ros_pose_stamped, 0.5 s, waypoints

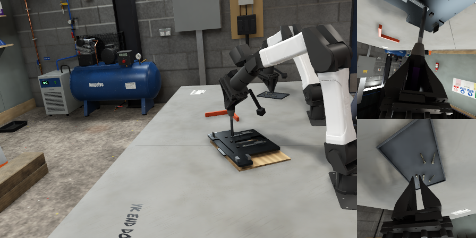R 242 -695 27, 12 -12 -99, 71 71 0, 13. L 408 -35 148, 57 -55 -62, 70 72 0, 30. Camera 276 1222 540, 25 -91 -32, -97 -23 -10
right_pose: {position: {x: 0.2415, y: -0.6954, z: 0.0271}, orientation: {x: 0.382, y: 0.920, z: -0.031, w: 0.078}}
right_gripper: {position: 0.0128}
left_pose: {position: {x: 0.4076, y: -0.0348, z: 0.1485}, orientation: {x: 0.338, y: 0.834, z: -0.163, w: 0.405}}
left_gripper: {position: 0.0297}

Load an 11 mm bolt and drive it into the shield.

right_pose: {position: {x: 0.2412, y: -0.6966, z: 0.0259}, orientation: {x: 0.382, y: 0.920, z: -0.034, w: 0.078}}
left_gripper: {position: 0.0197}
